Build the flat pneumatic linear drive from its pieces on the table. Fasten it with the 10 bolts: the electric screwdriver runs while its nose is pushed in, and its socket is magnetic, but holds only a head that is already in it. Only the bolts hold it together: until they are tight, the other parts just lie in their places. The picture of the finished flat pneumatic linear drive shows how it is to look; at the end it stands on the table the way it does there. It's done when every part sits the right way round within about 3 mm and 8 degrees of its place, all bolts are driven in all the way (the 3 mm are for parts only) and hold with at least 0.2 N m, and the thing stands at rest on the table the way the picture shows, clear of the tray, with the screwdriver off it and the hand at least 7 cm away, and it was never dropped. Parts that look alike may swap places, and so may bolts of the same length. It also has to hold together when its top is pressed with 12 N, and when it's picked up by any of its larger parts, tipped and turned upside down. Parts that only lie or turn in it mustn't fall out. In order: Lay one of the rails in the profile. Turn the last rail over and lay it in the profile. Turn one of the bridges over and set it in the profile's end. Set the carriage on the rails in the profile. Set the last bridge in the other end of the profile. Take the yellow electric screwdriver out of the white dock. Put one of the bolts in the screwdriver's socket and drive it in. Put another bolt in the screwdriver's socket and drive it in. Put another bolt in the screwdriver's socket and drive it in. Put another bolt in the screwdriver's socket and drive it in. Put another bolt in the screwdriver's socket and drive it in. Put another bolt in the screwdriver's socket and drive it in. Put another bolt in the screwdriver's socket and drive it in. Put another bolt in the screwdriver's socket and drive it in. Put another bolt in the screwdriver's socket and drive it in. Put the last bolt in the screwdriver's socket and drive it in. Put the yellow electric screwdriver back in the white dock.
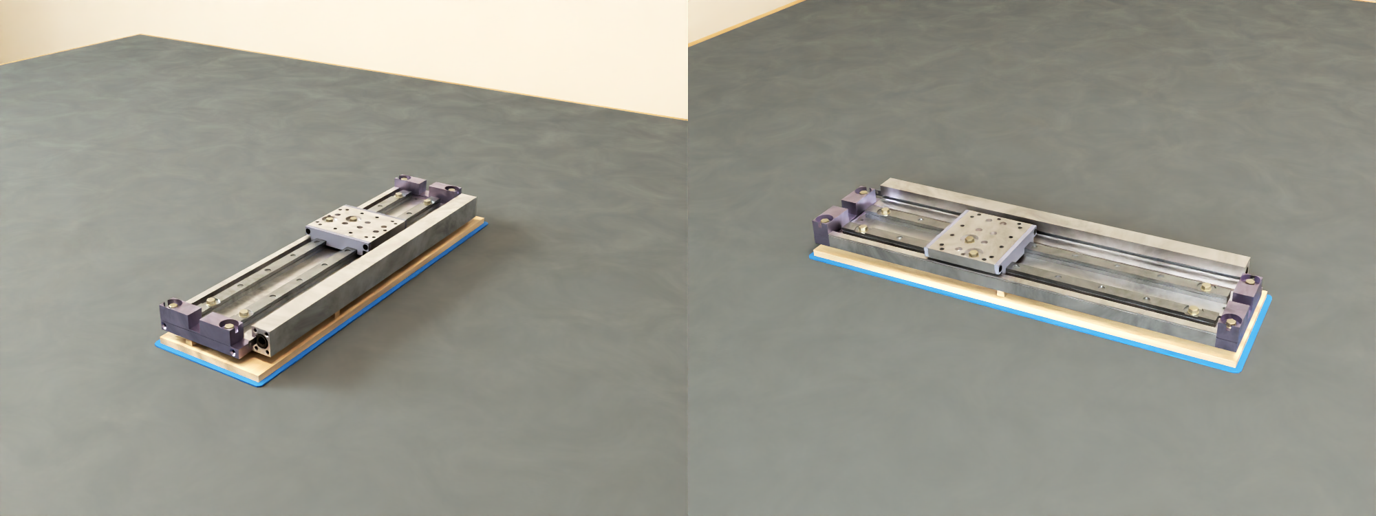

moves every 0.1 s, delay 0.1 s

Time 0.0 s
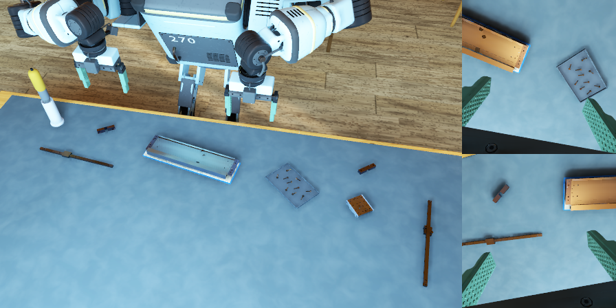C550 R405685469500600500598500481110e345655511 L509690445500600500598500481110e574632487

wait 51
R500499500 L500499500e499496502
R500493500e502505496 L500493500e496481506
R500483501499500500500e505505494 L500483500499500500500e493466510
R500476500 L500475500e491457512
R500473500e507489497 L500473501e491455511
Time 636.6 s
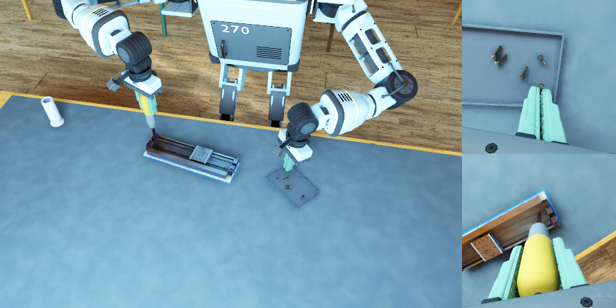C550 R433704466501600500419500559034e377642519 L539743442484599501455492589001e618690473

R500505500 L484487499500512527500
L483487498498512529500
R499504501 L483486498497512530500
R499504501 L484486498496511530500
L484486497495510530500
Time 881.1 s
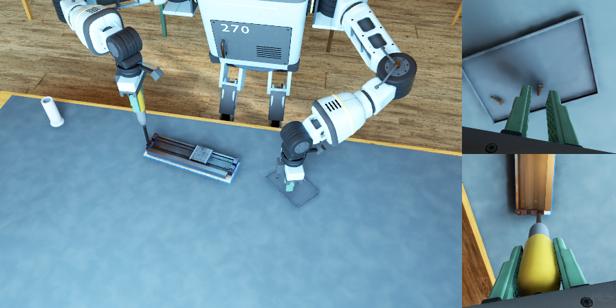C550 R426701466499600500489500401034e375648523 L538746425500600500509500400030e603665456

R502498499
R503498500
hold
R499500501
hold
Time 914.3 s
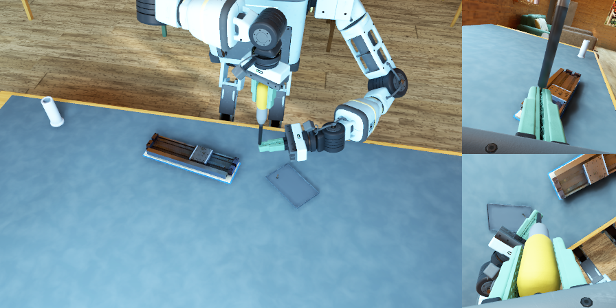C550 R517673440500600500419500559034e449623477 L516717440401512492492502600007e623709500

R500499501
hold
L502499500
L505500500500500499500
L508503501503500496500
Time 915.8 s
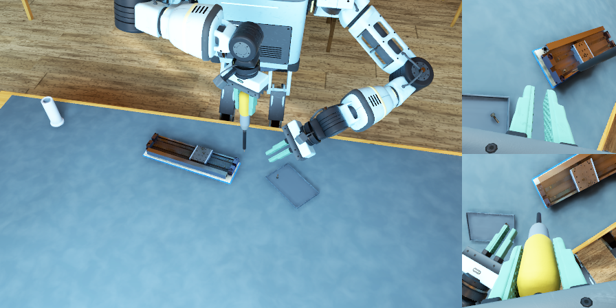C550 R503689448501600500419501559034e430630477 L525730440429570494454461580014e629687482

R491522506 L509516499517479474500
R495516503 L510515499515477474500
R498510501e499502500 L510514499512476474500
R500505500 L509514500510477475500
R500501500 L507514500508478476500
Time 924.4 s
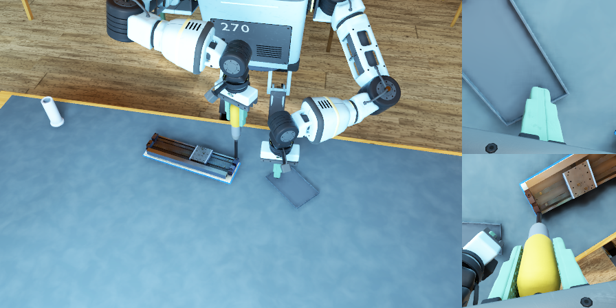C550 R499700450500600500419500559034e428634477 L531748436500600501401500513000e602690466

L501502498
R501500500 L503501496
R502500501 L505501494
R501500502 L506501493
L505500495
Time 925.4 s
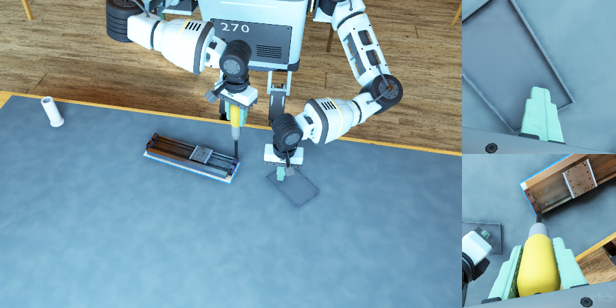C550 R499700450501600500419501559034e428634477 L534746434500600500401500514004e604689466

R502500500 L500499506
hold
hold
R499500501
hold
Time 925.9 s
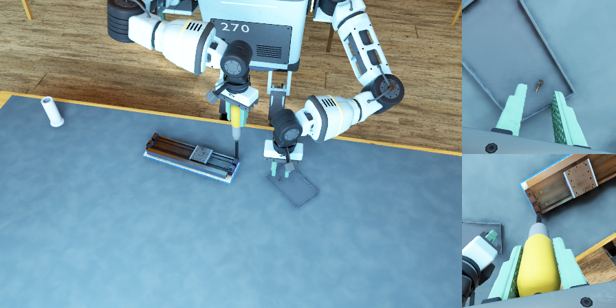C550 R499701450500600500419500559034e428634477 L534746436500600500401500514030e605689466

hold
hold
hold
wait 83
L500500500500500500480
R500500500 L500500501500501500500
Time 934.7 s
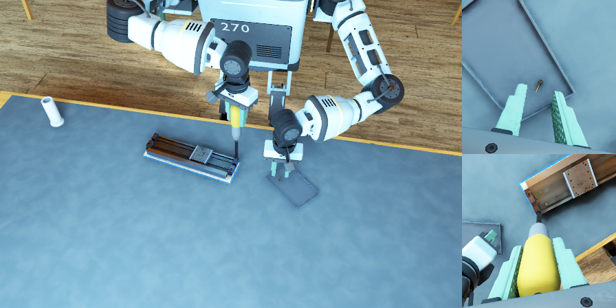C550 R499701450500600500419500559034e428634477 L534746436500600500401500514029e605689466

R500502500 L500501501500503500500
R500504500 L501502502500506500500
R500505500 L502502502500509500500
R500505500 L502502502500510500500
R500506500 L502502502500510500500
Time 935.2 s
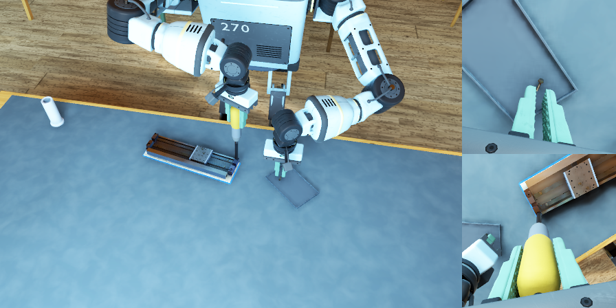C550 R499702450500600500419500559034e428635477 L534747437500600500403500524010e606689467

L502504502500508500500
R500504500 L502506501500505500500e504500498
Re500501499 L501507501
L500505500500501500500
R500503501
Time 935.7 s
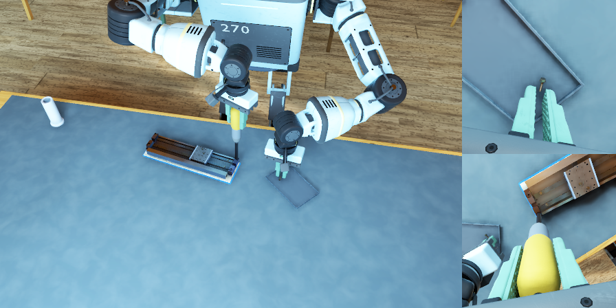C550 R499703450500600500419500559034e428636477 L535749438500600500406500533010e607689466

L500501499
hold
hold
L500500500500500500490
R500504500
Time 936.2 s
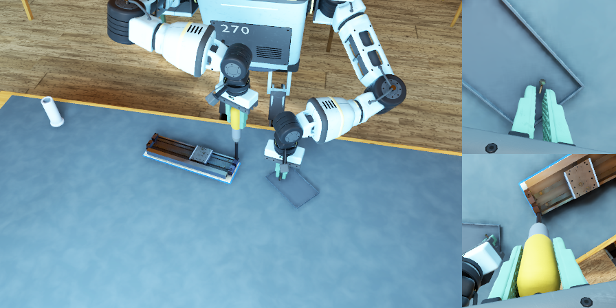C550 R499703450500600500419500559034e428635477 L535750438500600500406500534010e607689466

hold
hold
hold
hold
hold
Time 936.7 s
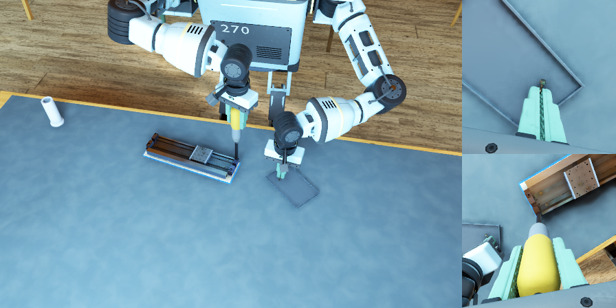C550 R499703450500600500419500559034e428636477 L535750438500600500406500534001e607689466

hold
R500504500
hold
hold
hold
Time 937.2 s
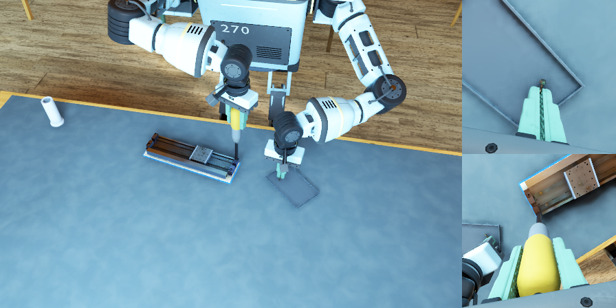C550 R499703450500600500419500559034e428636477 L535750438500600500406500534001e607689466

hold
hold
R500504499
hold
hold
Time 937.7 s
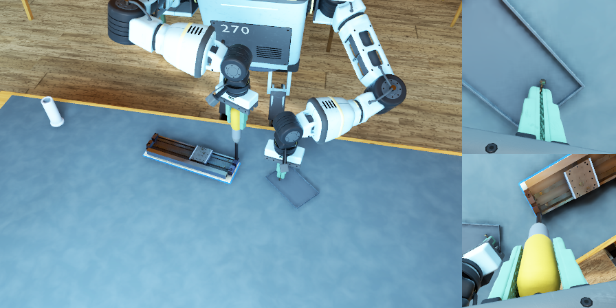C550 R499704450500600500419500559034e428636477 L535750438500600500406500534001e607689466

hold
hold
hold
hold
hold
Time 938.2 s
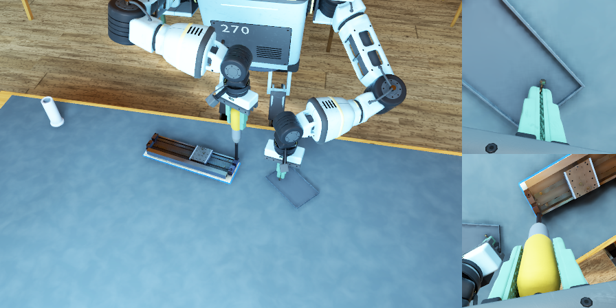C550 R499704450500600500419500559034e428636477 L535750438500600500406500534001e607689466

hold
hold
hold
R500504500
hold
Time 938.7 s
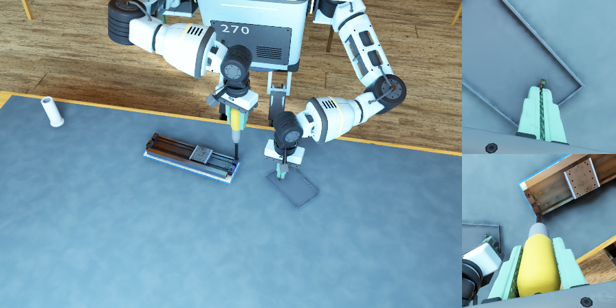C550 R499704450500600500419500559034e428636477 L535750438500600500406500534001e607689466

R500504500
hold
hold
hold
hold
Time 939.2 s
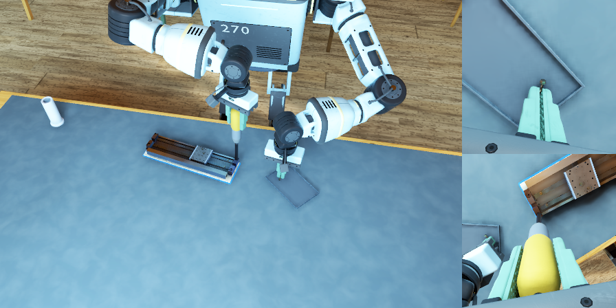C550 R499704450500600500419500559034e428636477 L535750438500600500406500534001e607689466

R500504500
hold
R500504500
hold
hold
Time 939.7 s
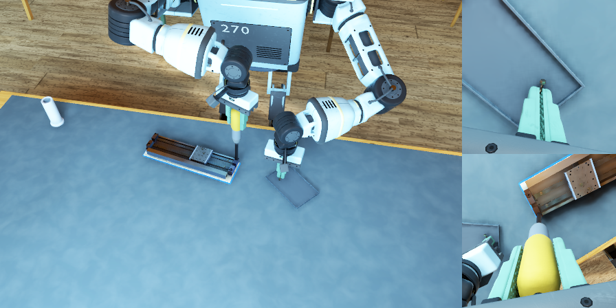C550 R499704450500600500419500558034e428636477 L535750438500600500406500534001e607689466

hold
hold
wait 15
R500502500 L500499500
R500499500 L499496500
R500493500 L499492500500501502500
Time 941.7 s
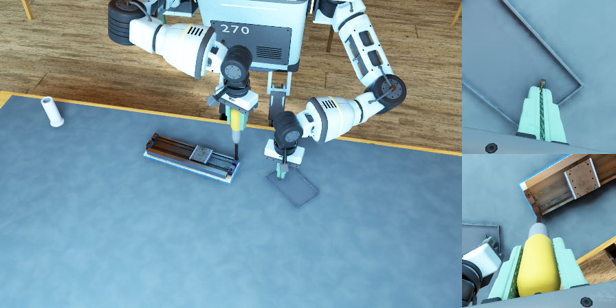C550 R499704450500600500419500559034e428636477 L535749438500600500406500534001e607689466

R500487501 L498490500500503504500
R501477500 L497488501499506508500
R502473499 L495487502498510513500
R504471497 L493488502496514518500
R507467495 L491489502495517521500
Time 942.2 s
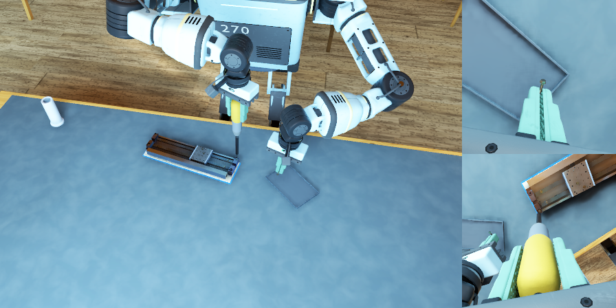C550 R500693449501600500419501559034e429631478 L533743438481598497414485548001e614687469

R510463494 L491490502493519523500
R514460493 L491489501491519525500
R518465492 L490488501489518526500
R521474490 L491488502487517525500
R522484487 L491489503486516525500
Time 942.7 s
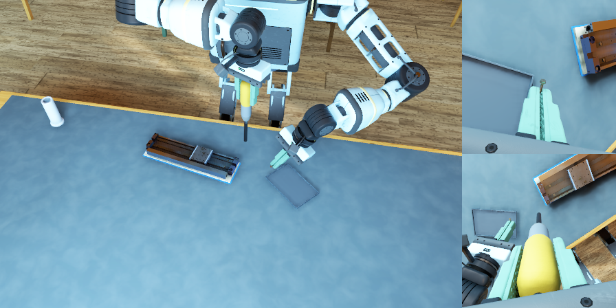C550 R508675445500600500419500559034e438623478 L527736439439579494447465578001e628688480

R521493486 L492488502485515525500
R516499488 L493488501483513524500
R511500492 L493488502482512524500
R506500496 L493488502482510523500e499527527
R503500499 L493487502481508523500
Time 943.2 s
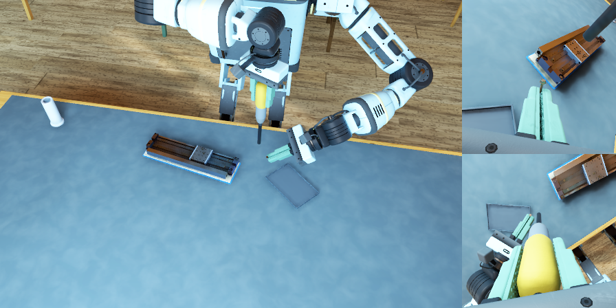C550 R516673440500600500419500559034e448623477 L524731440412547493479475595001e633691489

L492488502482507521500
L490488502485505517500
L488490502489503512500
L487494501493502507500
L489496501497501504500
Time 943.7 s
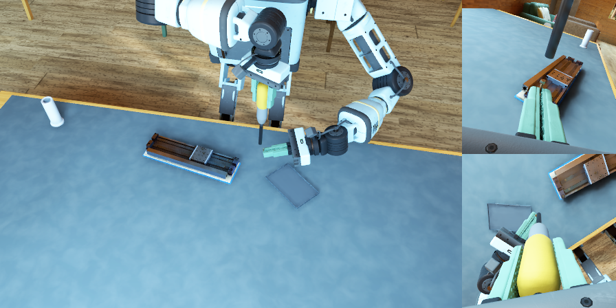C550 R517673440500600500419500559034e449623477 L519724441402517493492498600001e627707500

L493498500
L497500500
L498500500
hold
hold
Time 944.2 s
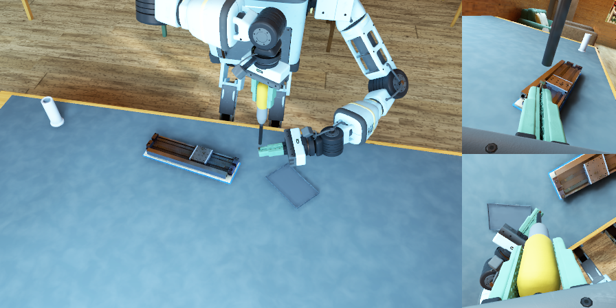C550 R517673440500600500419500559034e449623477 L516724441401514493493499600001e624709500

L500500500499500500500
hold
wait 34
L500499500
L501496500500500501500
L501492499500500503500
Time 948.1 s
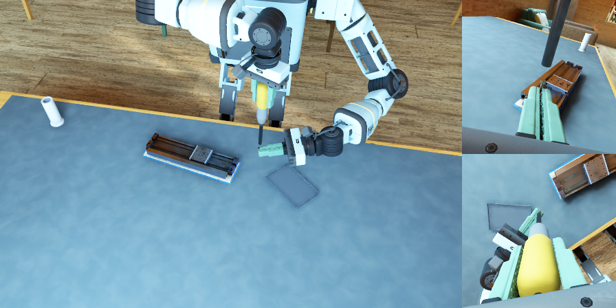C550 R517673440501600500419500559034e449623477 L516723440401514493493500600001e624709500

L500489499501500504500
L500489500501500503500
L500491501500500502500
L500495501
L500497501
